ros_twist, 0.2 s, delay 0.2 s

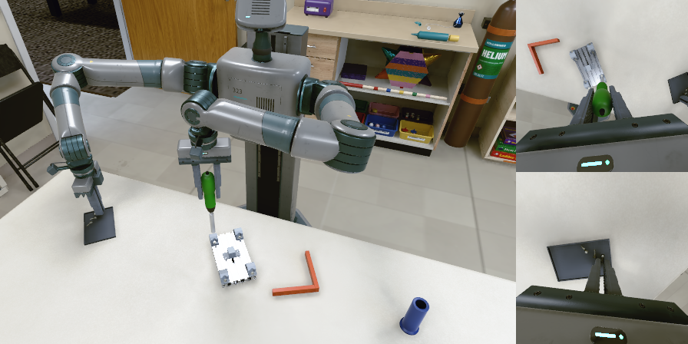R 512 -425 26, -1 0 -100, -90 -44 1, 8. L 507 10 238, 0 0 -100, 43 -90 0, 36. Base. Camera 1135 379 889, -73 -27 -63, -35 94 1

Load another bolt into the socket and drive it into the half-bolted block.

right_twist: {linear: {x: 0.002, y: 0.000, z: -0.021}, angular: {x: 0.00, y: 0.00, z: 0.00}}
right_gripper: {position: 0.009}
left_twist: {linear: {x: 0.000, y: 0.000, z: 0.000}, angular: {x: 0.00, y: 0.00, z: 0.00}}
left_gripper: {position: 0.026}
cmd_vel: {linear: {x: 0.000, y: 0.000}, angular: {z: 0.00}}
